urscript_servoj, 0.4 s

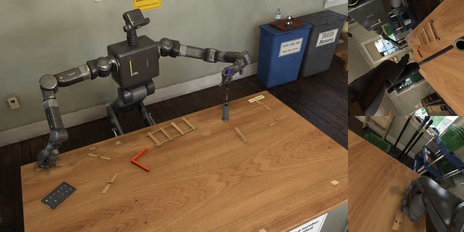R joints 61 93 -95 84 56 -66 120, 243 -719 770, 0 1 -100, -34 -94 0, 0, tips 18 36 106, 19 55 108, 7 44 68, -10 40 61, -21 40 55. L joints 55 60 -30 72 -46 86 29, 533 339 1050, 73 -60 -34, 65 76 6, 0, tips 63 -97 79, 21 -40 87, 5 -32 76, -10 -30 69, -29 -47 76. Torso joints 270. Base. Camera 1680 -773 2001, -68 43 -59, 56 83 -5
servoj([1.0574, 1.6230, -1.6493, 1.4733, 0.9756, -1.1541, 2.0962]) # right
rq_move(255) # right
set_thumb([0.018, 0.036, 0.106]) # right
set_index([0.019, 0.055, 0.108]) # right
set_middle([0.007, 0.044, 0.068]) # right
set_ring([-0.010, 0.040, 0.061]) # right
set_little([-0.021, 0.040, 0.055]) # right
servoj([0.9617, 1.0546, -0.5276, 1.2578, -0.7989, 1.5093, 0.5052]) # left
rq_move(255) # left
set_thumb([0.063, -0.097, 0.079]) # left
set_index([0.021, -0.040, 0.087]) # left
set_middle([0.005, -0.032, 0.076]) # left
set_ring([-0.010, -0.030, 0.069]) # left
set_little([-0.029, -0.047, 0.076]) # left
set_torso([0.270])
set_base([0.000, 0.000, 0.0000])

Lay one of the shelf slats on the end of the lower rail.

servoj([1.0873, 1.6801, -1.5905, 1.5292, 0.9845, -1.2270, 2.0442]) # right
set_thumb([0.018, 0.038, 0.105]) # right
set_index([0.019, 0.053, 0.106]) # right
set_middle([0.007, 0.044, 0.067]) # right
set_ring([-0.010, 0.041, 0.059]) # right
set_little([-0.021, 0.040, 0.054]) # right
servoj([0.9652, 1.0551, -0.5296, 1.2583, -0.8011, 1.5109, 0.5102]) # left
set_thumb([0.064, -0.096, 0.080]) # left
set_index([0.021, -0.040, 0.083]) # left
set_middle([0.005, -0.034, 0.071]) # left
set_ring([-0.011, -0.031, 0.065]) # left
set_little([-0.029, -0.046, 0.075]) # left
set_base([0.000, 0.000, -0.0001])
